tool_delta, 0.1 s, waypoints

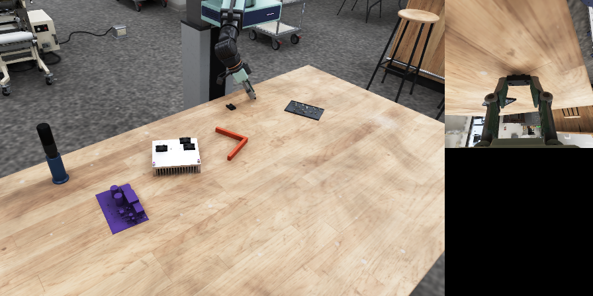R 157 694 1304, 53 85 1, -3 0 100, 38. Base. Camera 723, 3 61 79, 100 -4 0

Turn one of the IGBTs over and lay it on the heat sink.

R493500498500539500488 B500500500
